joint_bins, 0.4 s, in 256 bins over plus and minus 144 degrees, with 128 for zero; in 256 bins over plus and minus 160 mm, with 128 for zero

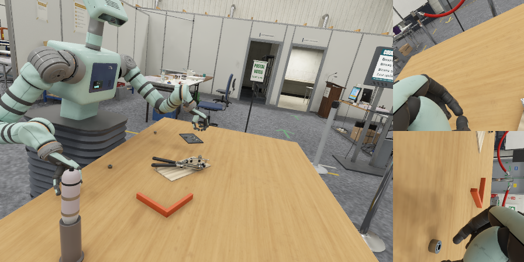R joints -27 16 29 136 52 -64 -39, 300 -457 33, 31 -56 -77, 88 47 0, 16, tips 13 19 105, 13 60 105, 5 36 63. L joints 56 16 -31 96 51 -128 122, 583 62 127, 12 -20 -97, -86 -51 0, 0, tips 15 -32 90, 15 -47 91, 6 -37 62. Torso joints 205. Base. Camera 739 -945 449, -16 94 -30, 97 21 14

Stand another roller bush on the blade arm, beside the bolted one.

126 126 125 126 121 136 123 51 128 128 128 128 128 128 128 128 128 128 128 128 128 128 128 128 0 128 128 128 128 128 128 128 128 128 128 128 128 128
